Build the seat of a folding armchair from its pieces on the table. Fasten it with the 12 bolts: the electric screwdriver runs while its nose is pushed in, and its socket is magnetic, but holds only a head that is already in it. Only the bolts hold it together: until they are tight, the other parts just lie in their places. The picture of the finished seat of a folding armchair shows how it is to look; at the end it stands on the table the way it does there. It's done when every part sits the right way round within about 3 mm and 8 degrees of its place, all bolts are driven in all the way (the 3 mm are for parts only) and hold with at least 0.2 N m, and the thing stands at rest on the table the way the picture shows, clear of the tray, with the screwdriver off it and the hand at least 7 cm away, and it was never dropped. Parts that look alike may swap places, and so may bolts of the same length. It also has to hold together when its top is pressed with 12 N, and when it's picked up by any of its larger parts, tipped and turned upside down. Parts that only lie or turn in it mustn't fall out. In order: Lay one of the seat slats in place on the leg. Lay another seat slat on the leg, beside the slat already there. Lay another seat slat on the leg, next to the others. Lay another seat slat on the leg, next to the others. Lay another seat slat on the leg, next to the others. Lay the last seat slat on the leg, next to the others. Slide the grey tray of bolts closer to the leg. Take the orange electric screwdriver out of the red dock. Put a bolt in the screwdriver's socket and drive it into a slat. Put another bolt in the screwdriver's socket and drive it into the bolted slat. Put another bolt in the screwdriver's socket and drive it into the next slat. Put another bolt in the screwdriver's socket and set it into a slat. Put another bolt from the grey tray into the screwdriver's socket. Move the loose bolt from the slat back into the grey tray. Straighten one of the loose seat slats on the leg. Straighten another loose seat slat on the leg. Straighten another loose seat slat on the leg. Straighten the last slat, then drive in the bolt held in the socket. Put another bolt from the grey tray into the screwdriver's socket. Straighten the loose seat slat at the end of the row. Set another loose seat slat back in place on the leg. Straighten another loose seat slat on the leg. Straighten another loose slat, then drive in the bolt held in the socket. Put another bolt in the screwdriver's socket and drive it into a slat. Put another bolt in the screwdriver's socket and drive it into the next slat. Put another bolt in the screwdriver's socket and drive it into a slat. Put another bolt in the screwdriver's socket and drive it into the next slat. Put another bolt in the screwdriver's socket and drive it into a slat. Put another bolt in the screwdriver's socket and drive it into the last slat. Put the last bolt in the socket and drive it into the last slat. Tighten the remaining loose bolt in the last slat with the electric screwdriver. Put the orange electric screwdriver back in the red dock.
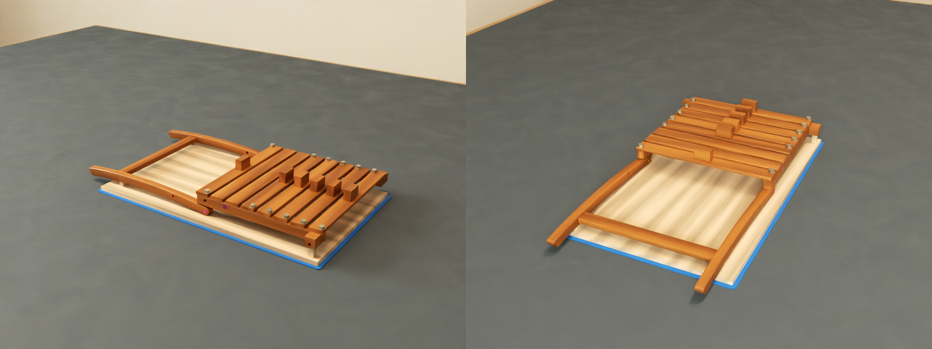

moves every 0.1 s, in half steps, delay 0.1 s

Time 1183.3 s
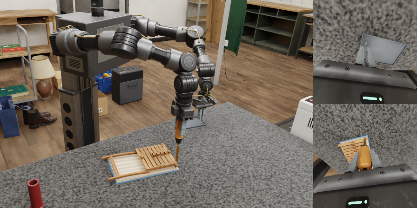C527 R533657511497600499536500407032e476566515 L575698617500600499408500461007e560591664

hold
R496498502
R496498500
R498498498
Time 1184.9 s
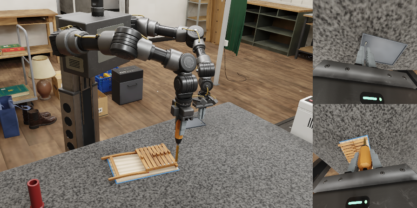C527 R532657511497600499536500407032e476566514 L575698617500600499408500461007e560591664

hold
hold
hold
hold
hold
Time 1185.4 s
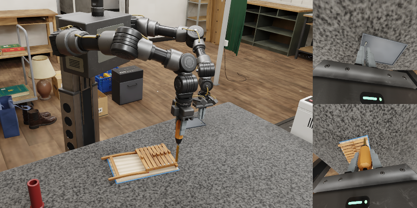C527 R533657512497600498536499407032e476566515 L575698617500600499408500461007e560591664

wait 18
R500504500 L496500504500498500500
R500508500 L493500507500496500500
R500510502 L493502507
R500510502
hold
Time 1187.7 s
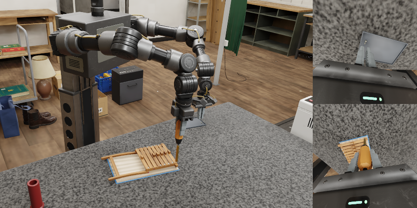C527 R533658512497600498536499407032e477567515 L574698618500600499409500459007e560591665

R498508500
hold
R498506498
R500506498
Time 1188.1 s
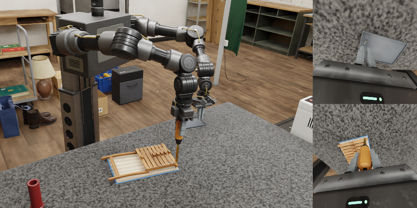C527 R533658512497600498536499407032e476567514 L574698618500600499409500459007e560591665

hold
R500508502
hold
hold
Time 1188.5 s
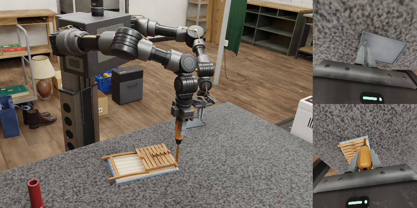C527 R533658512497600498536500407032e476567515 L574698618500600499409500459007e560591665

hold
R498508500
hold
hold
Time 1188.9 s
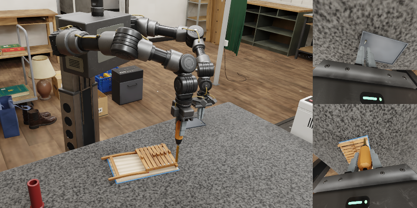C527 R533658512497600498536499407032e476567514 L574698618500600499409500459007e560591665

hold
hold
hold
R500504500
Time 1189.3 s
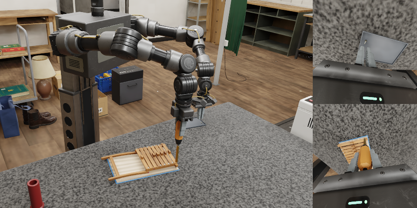C527 R533658512497600498536499407032e476567514 L574698618500600499409500459007e560591665

hold
R498504500
R498504500
hold
